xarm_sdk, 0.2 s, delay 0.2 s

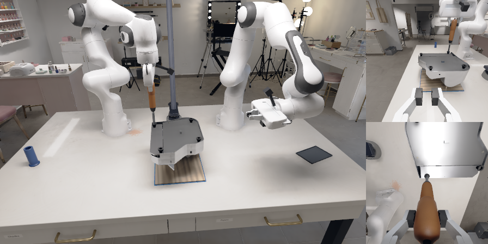R 332 -105 370, 0 1 -100, 100 0 0, 35. L 501 299 289, 0 -99 -11, -100 0 0, 14. Camera 1289 -27 695, -88 6 -47, 7 100 -2
right.set_servo_cartesian([331.7, -104.6, 369.9, 179.9, -0.7, 90.1])
right.set_gripper_position(368)
left.set_servo_cartesian([501.5, 298.7, 289.2, -177.9, -83.6, -92.2])
left.set_gripper_position(145)

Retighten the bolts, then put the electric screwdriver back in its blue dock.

right.set_servo_cartesian([335.3, -104.6, 399.0, 180.0, -0.7, 89.6])
right.set_gripper_position(264)
left.set_servo_cartesian([501.5, 298.8, 289.2, -177.6, -83.7, -92.5])
